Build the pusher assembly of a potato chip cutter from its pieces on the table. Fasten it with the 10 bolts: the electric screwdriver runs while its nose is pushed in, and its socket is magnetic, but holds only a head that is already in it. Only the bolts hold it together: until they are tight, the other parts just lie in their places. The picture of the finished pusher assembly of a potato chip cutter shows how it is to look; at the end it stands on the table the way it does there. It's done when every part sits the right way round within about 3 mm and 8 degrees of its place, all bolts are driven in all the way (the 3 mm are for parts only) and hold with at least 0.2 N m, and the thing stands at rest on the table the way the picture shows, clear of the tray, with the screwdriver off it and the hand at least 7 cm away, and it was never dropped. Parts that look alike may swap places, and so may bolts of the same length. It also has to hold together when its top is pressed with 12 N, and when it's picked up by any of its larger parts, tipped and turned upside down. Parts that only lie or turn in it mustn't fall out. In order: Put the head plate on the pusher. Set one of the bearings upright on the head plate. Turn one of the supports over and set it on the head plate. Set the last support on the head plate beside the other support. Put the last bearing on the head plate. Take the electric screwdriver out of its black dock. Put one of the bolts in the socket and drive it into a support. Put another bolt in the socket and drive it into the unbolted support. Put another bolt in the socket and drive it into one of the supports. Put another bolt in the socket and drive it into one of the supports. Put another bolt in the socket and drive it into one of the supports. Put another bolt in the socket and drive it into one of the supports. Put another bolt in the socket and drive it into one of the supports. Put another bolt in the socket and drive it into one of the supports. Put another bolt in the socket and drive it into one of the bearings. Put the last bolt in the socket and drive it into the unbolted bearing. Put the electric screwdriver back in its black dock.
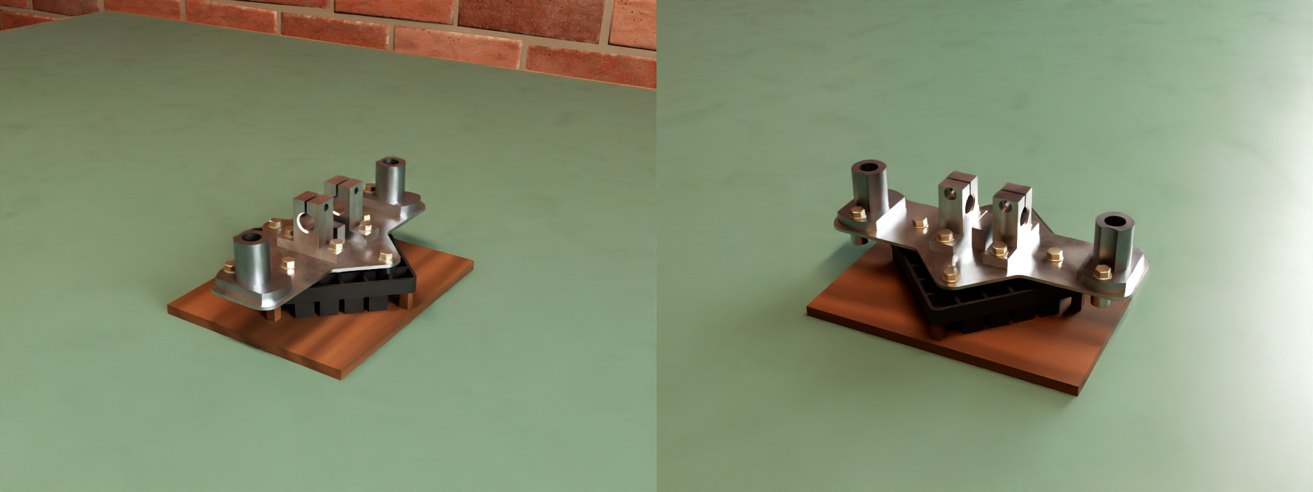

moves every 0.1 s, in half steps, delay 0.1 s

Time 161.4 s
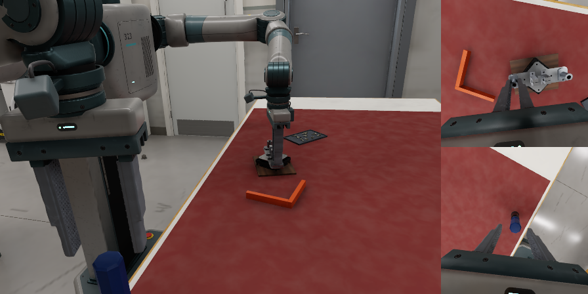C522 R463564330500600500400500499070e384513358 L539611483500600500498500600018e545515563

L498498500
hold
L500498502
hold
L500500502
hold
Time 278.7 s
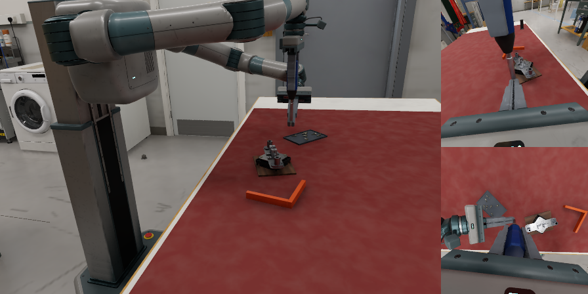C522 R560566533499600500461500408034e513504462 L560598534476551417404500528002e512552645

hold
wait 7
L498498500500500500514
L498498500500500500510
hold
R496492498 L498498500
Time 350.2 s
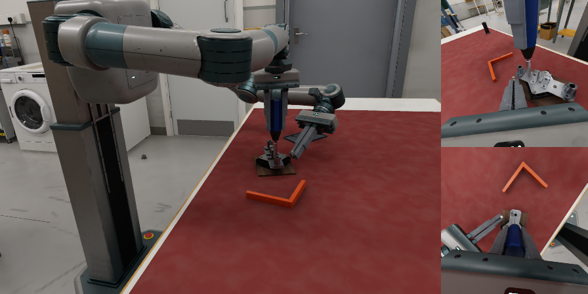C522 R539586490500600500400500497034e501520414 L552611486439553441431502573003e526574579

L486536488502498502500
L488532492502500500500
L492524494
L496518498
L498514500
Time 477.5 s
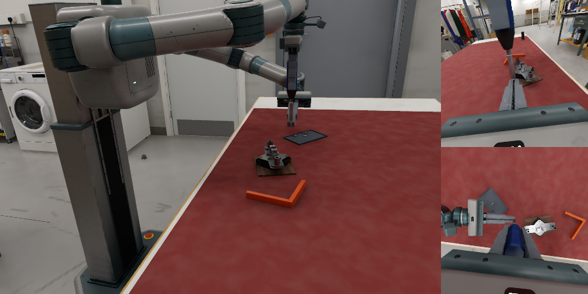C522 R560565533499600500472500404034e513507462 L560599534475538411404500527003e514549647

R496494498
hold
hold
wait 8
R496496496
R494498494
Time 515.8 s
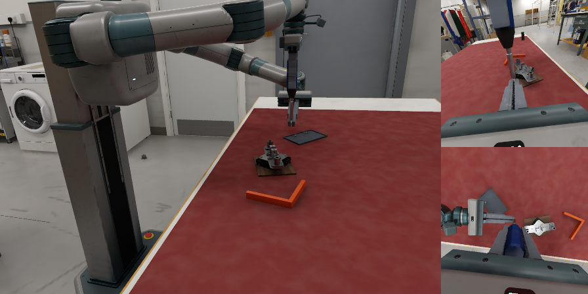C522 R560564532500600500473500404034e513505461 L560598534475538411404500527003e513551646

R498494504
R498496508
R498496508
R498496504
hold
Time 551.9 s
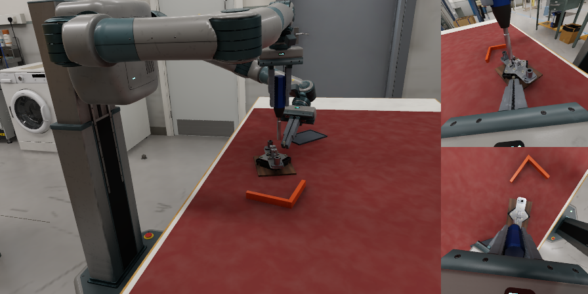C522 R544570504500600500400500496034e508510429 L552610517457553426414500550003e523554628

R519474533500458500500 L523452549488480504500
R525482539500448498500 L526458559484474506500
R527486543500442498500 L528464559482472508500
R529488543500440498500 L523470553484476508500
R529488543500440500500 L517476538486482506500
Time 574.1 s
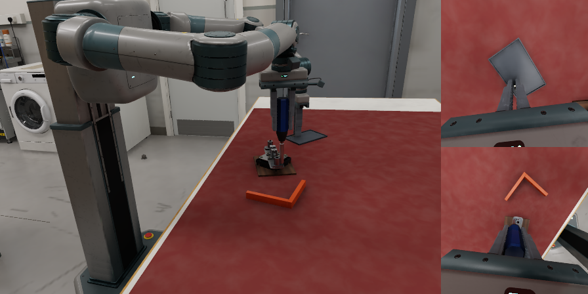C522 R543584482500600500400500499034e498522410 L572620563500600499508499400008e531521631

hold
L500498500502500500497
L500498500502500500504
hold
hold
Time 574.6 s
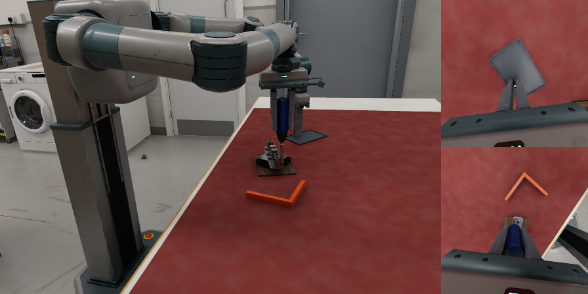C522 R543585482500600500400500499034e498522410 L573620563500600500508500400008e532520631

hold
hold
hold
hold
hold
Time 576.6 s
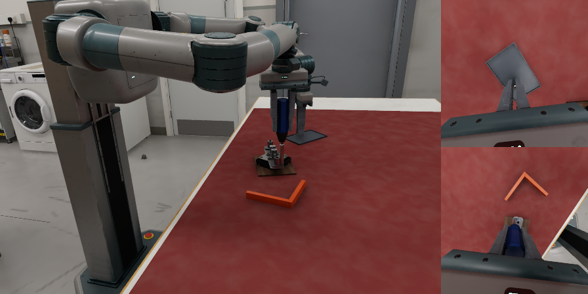C522 R543585482500600500400500499035e498522410 L575619560500600500508500400008e533520628

L498508498
hold
hold
hold
L498498500
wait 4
L498498498500500500515
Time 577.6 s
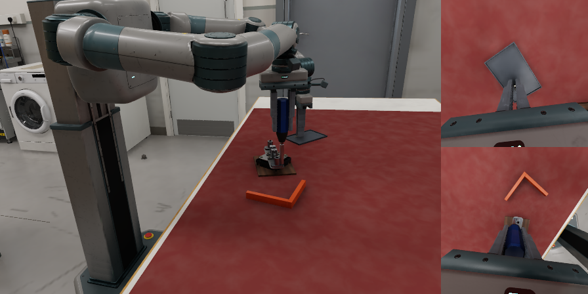C522 R543585482500600500400500499035e498522410 L574620560500600500508500400008e533521628

L498498498500500500505
hold
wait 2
L498494500
L498490500
L498482500
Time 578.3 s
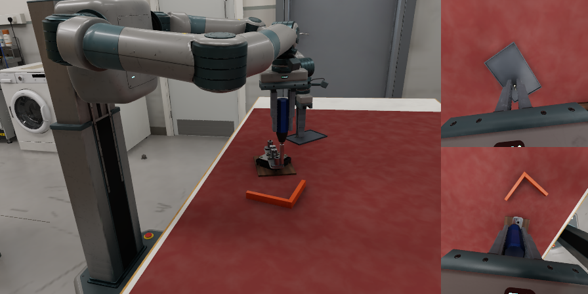C522 R543585482500600500400500499035e498522410 L574620560500600500508500400013e533521628

L494476498500500504500
L486472496498500512500
L476474497499500522500
L468480497499500528500
L468486497499500528540
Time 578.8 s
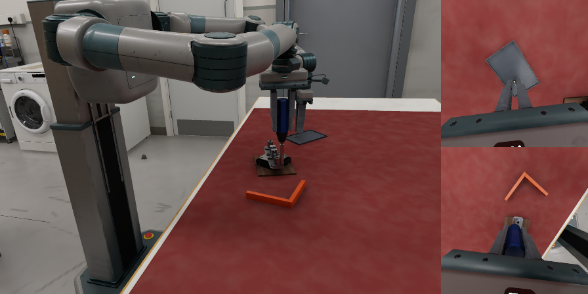C522 R543585482500600500400500499035e498522410 L572615560491600499508500400013e534519628

L476492497499500520540
L484496496498500512540
L490498498500500506511
L496498498
hold
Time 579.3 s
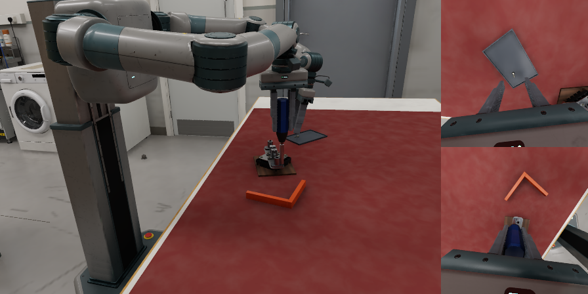C522 R543585482500600500400500499035e498522410 L568614560479598498508500400056e534520626

hold
hold
hold
hold
hold
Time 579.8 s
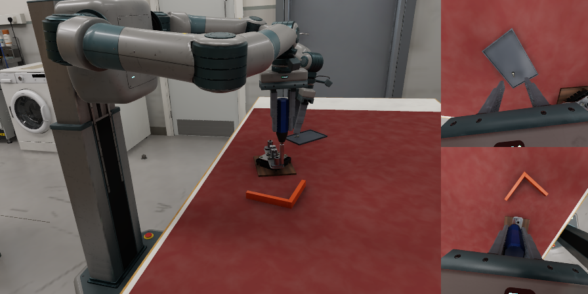C522 R543585482500600500400500499035e498522410 L568614560479598498508500400056e534520626

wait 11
L498498498500500500460
L498500498500500500460
L498504500500500500460
L498510500
L498518500500498500500
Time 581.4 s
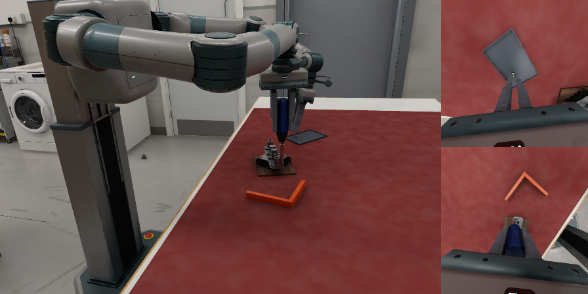C522 R543585482500600500400500499035e498522410 L568615560479598498508500400009e534521626

L498520498
L500520498500498498500
L500516500500498498500
L498512500
L498508500
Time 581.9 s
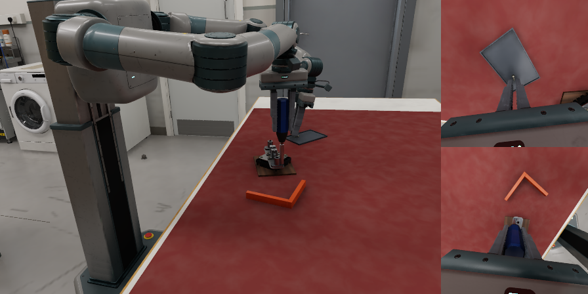C522 R543585482500600500400500499035e498522410 L568619560479598498510500400009e534523625

L498506498
L498504498
L498504498
hold
hold
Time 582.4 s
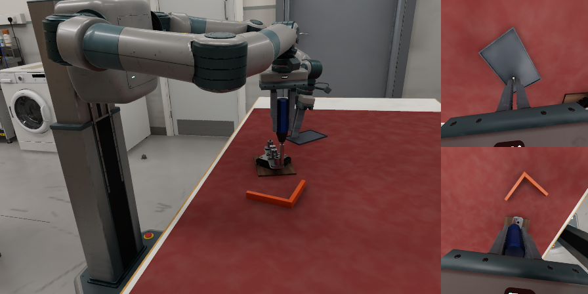C522 R543585482500600500400500499035e498522410 L568621560479598498510500400009e534524625

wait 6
L498500500
hold
hold
R498496498500500500500 L498498498
hold
hold
hold
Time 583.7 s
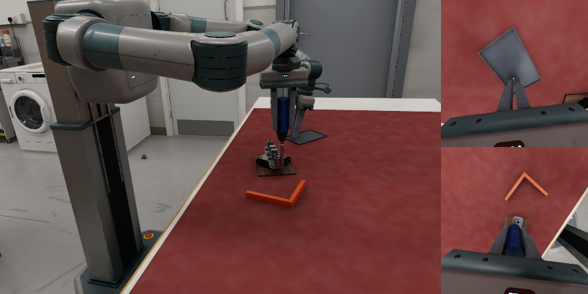C522 R543584482500600500400500499035e498522410 L568621560479598498510500400009e534524625

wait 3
L498498500
hold
L498498500500500500491
hold
hold
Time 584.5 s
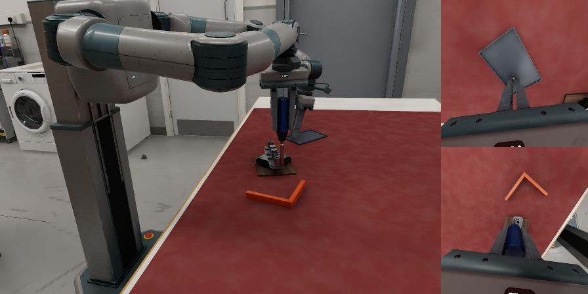C522 R543584482500600500400500499035e498522410 L568621560479598498510500400003e534524625

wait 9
L498496498
L498490498498502500500
L498480494496506500500
L494472490492512500500
L489466480484522498500
L485462470476532499500
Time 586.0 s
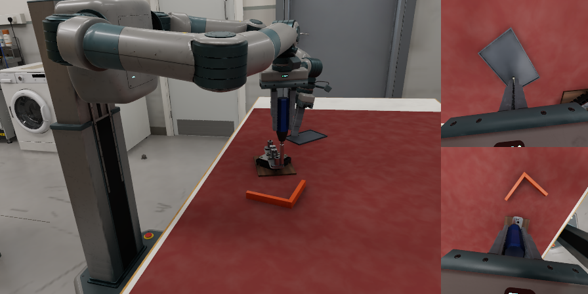C522 R543584482500600500400500499035e498522410 L568618559479598495505496400003e533522627

L483462460468542497500
L481464457462548495500
L481466455460550493500
L481466453460550491500
L479470453460550489500
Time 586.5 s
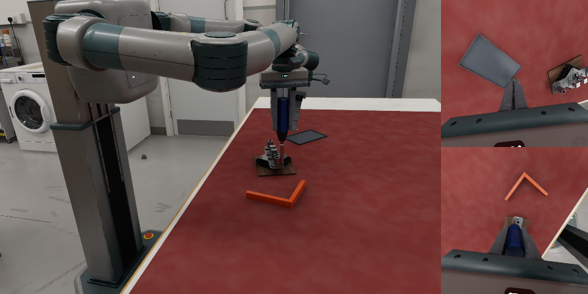C522 R543584482500600500400500499035e498522410 L564610550478595477470471409003e530523633

L479474453460550485500
L481482455460548483500
L481488455459548481500
L479492455457546479500
L479494455457546475500
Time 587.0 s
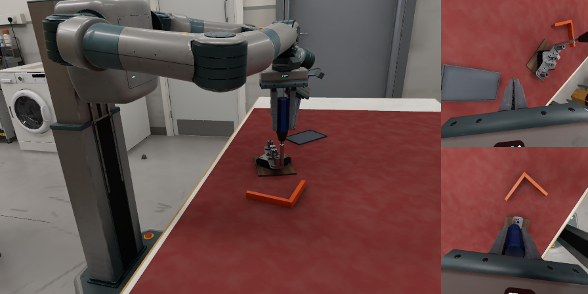C522 R543584482500600500400500499035e498522410 L560606540477587457435453440003e527529637

L481496455457544473500
L481496455459542471500e488534504
L481498455459542471500
L481502455459540469500
L481504455459538467500
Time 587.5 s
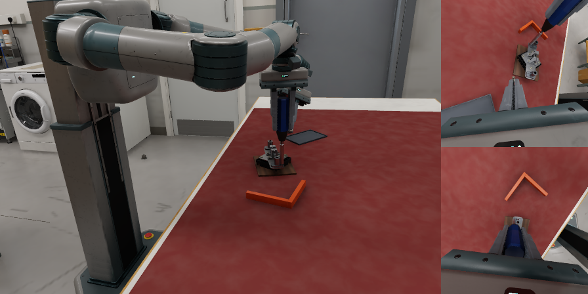C522 R543584482500600500400500499035e498522410 L556605530476575439411457482003e523537639

L479506455459536463500
L479506457459534461500
L479508457459532461500
L483512458463528465500
L485518462469522471500
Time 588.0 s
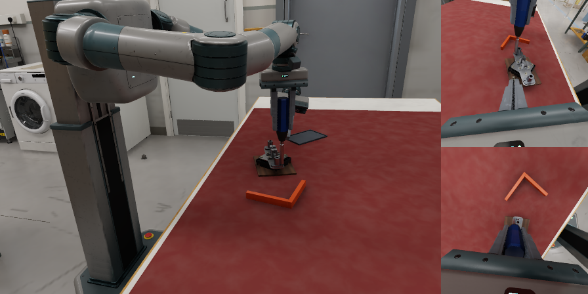C522 R543584482500600500400500499035e498522410 L552607520477560423403485518003e518549639

L487526468479514479500
L489532474488508486500
L491534478
L494532482
L496528488
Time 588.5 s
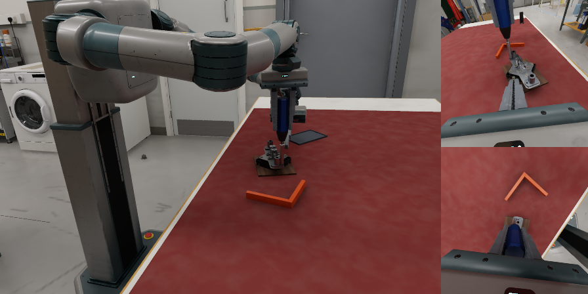C522 R543584482500600500400500499035e498522410 L550614514477553418404500527003e517558635

L496522494
L498518498
L498516498
L498514498
L496514498
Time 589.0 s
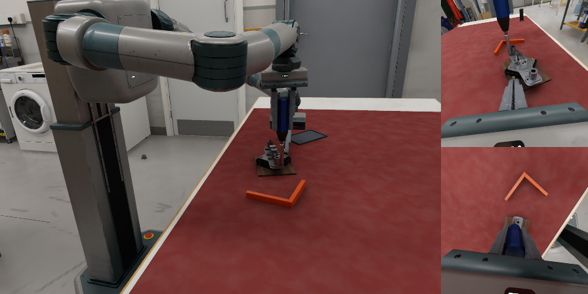C522 R543584482500600500400500499035e498522410 L550618513477552418404500527003e516560633

L496518500
L498522500
hold
hold
hold
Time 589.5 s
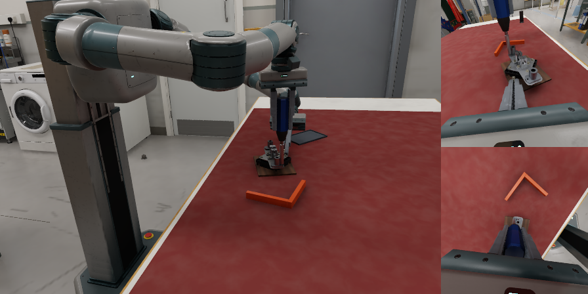C522 R542584482501600500400501499035e498522410 L550618513476551417404500527003e516561633

hold
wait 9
R498498500
R498494500
R498490500
R500484500 L496522500506500498500
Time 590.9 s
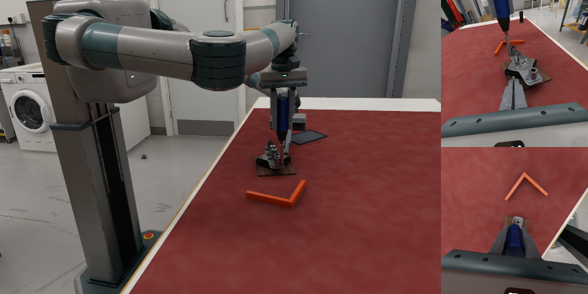C522 R543584482500600500400500499035e498522410 L550618513476551417404500528003e516561633

R500482498
R498484498
R498492498
hold
hold
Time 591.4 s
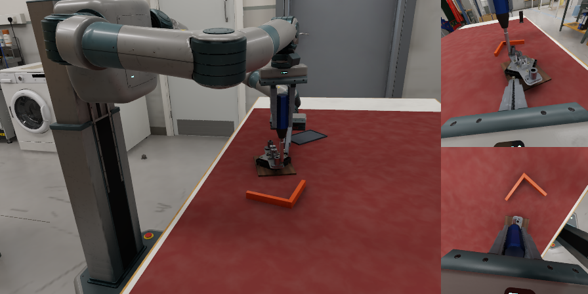C522 R542582482500600500400500499035e499520410 L550618513476551417404501528003e516561633

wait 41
R500496500
R500492500 L496520500
R500484498 L496514500
R500472498 L496504500e510488498
R502458498 L496490500
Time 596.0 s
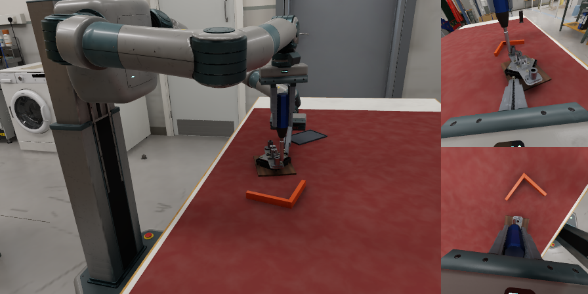C522 R543581482500600500400500499035e499519410 L550618513476551417404501528003e516560633

R502446498 L496474502
R502442504500496500500 L498456508
R502442512500490500500 L500448516
R507454528500480500500 L507448526496500500500
R517466544500468500500 L513448538492500502500
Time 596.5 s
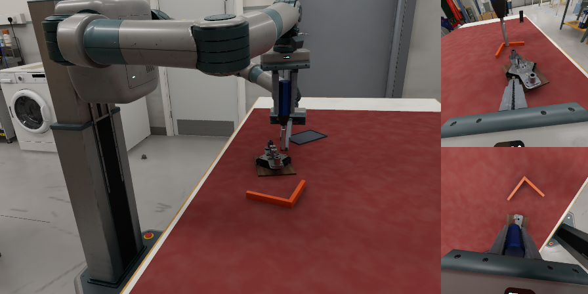C522 R544569484500600500400500495035e501512412 L550612515477553419404500527003e517554637

R524480559500456500500 L523448553488500504500
R528486571500448498500 L532450567484500506500
R528488577500444498500 L534456571482500506500
R528486577500442498500 L532464565482502504500
R530486577502440500500 L523474549486502502500
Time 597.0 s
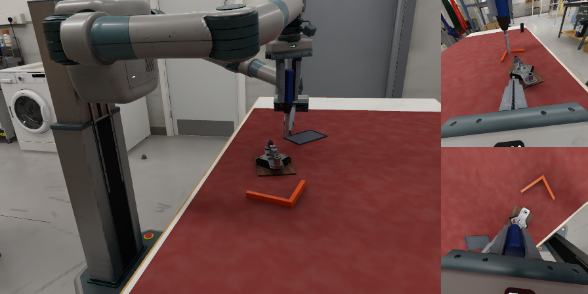C522 R550566499500600500409500459035e507509428 L557601528475543413404500527003e512553644

R530488577502440498500 L515482530490500502500
R528490579502442498500 L506488514
R528490579500442498500
R528490577500442498500
R528488577500442498500
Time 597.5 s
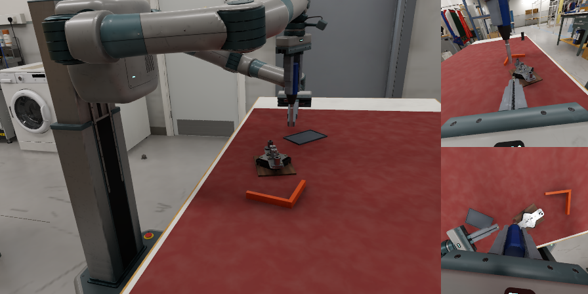C522 R557564517499600500437500422035e512507448 L560598534474538411404500528003e511553645

R526488571502446498500
R522488563502452498500
R515490546500464498500
R509492528500478498500
R502494512500490498500
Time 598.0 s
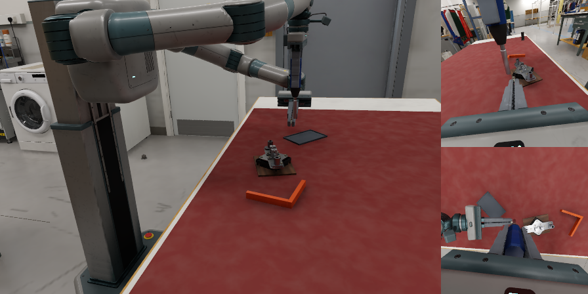C522 R563563531499600500470500405035e513505463 L560598534474538411404500528003e511553645

hold
R498496498500498500500
hold
hold
hold
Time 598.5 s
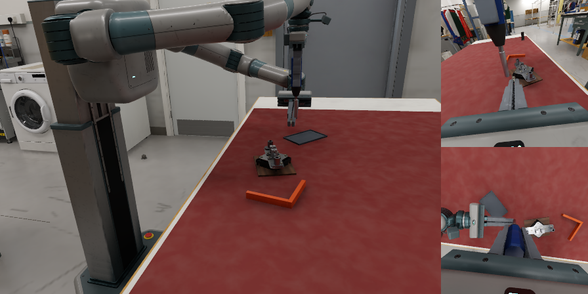C522 R564563532500600500473500404035e513505464 L560598534474538411404500528003e511553645

hold
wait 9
R492496500
R490496502
R486496502
R486496502
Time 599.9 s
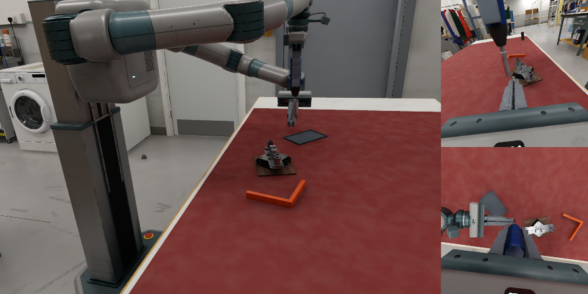C522 R563563533500600500473500404035e513505464 L560598534474538411404500528003e511553645

R484498500
R484498502
R486498500
R490498500
hold
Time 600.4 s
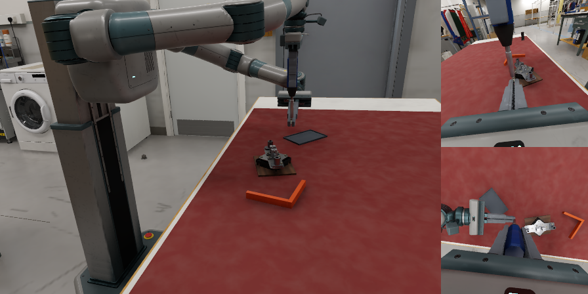C522 R560563533500600500473500404035e513505463 L560598534474538411404500528003e511553645

R496500500
R496500500
R496500498
R496498498
R496498498
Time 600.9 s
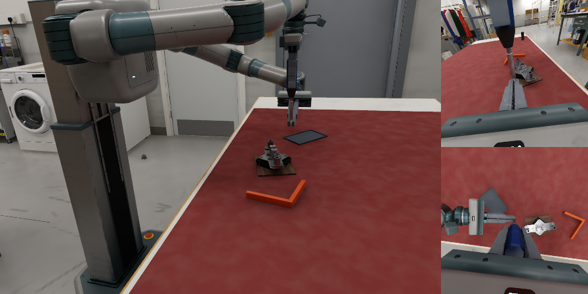C522 R560564533500600500473500404035e513506463 L560598534474538411404500528003e511553645

R496500498
hold
R498500498
hold
R496494498 L498496498
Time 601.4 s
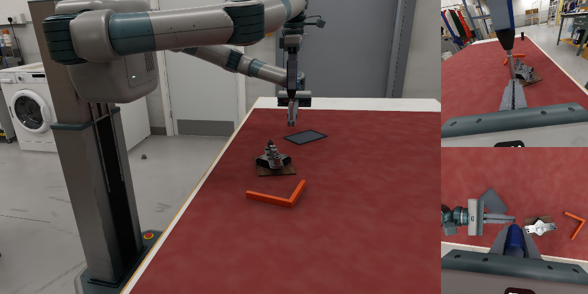C522 R560565533500600500473500404035e513506462 L560598534475538411404500528003e511553645

hold
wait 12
R496494498
hold
hold
R496492500
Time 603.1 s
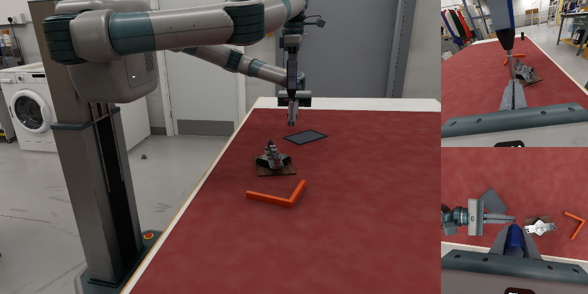C522 R560565533500600500473500404035e513506462 L560598534474538411404500528003e511553645

hold
R496496498 L498496500
R496496498
hold
hold
hold
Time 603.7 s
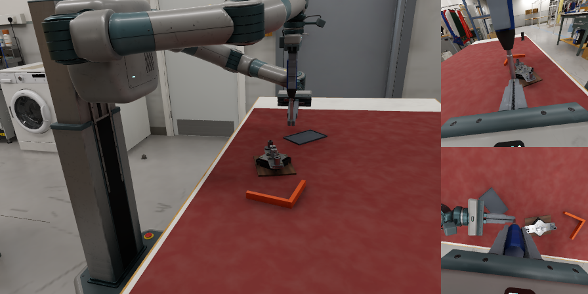C522 R560564533500600500473500404035e513506462 L560598534474538411404500528003e511553645

hold
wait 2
L496498498500500500514
L496498498500500500510
hold
L498498498
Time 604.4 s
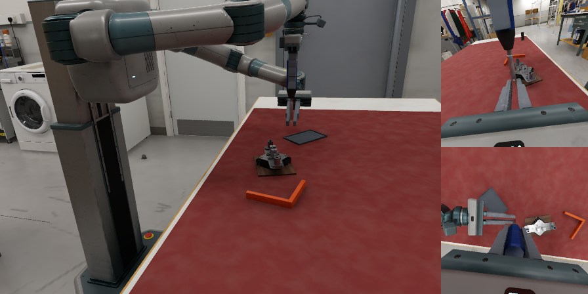C522 R560564533500600500473500404035e513506462 L560598534474538411404500528013e511553645

hold
R496492498 L498498500
R494488498500504500500 L500500506
R492484494500510500500 L502500516
R488484490500520500500 L503502524
R482488484502534500500 L505502526
R475496481502548500500 L505502522
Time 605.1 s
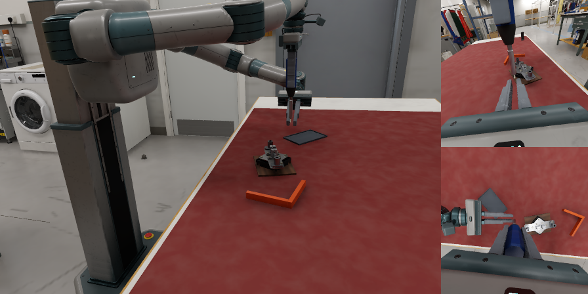C522 R558563532500600500462500408034e513505460 L561598538474538411404500528013e510553646

R471504477500558500500 L502500514
R469510473500564500500 L500498508
R469514473500566500500
R469514473500566500500
R469514473500566502500
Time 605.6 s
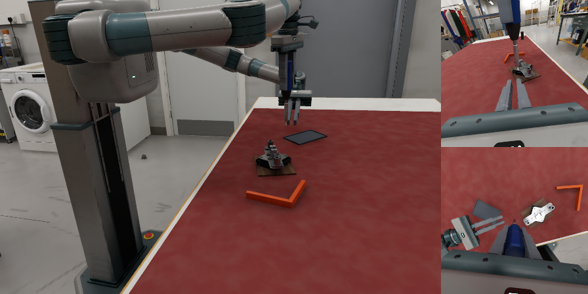C522 R553565527500600500426501433034e513508451 L561599540474538411404500528013e510553646

R469512473500566502500
R469512473500566500500
R467514473500564500500
R465516471500558500500
R467522473500548500500
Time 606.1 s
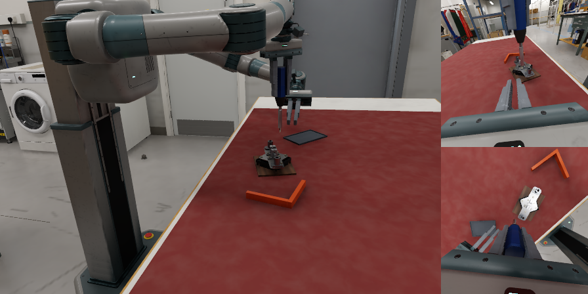C522 R547569521500600500403500478034e511511443 L562599540474538411404500528013e510553646

R475528479500534500500
R484534486500520502500
R490536492500510502500
R494530496
R498518498
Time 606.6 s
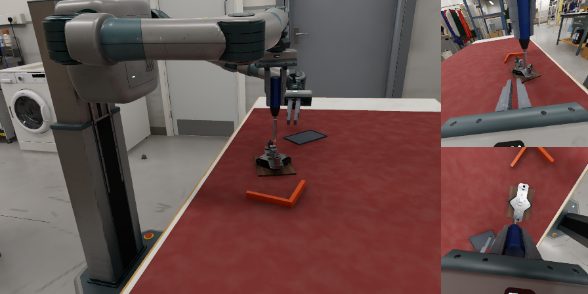C522 R543577518499600500400499498034e510516439 L562599540474538411404500528013e510553646

R498508500
hold
hold
hold
hold
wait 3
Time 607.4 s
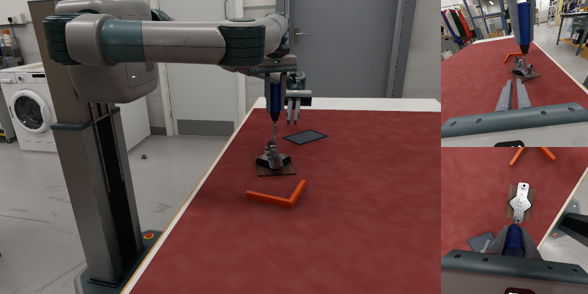C522 R543580518500600500400500499034e510517439 L562599540474538411404500528013e510553646

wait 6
R496496498500500498500
R496498496
R496500496
R496500498
R494500498
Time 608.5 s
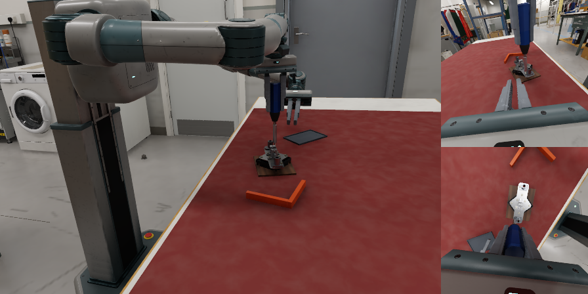C522 R542580517500600500400500499034e510517439 L561599540474538411404500528013e510553646

R496500498
hold
R500500498
R500500500
R500500502
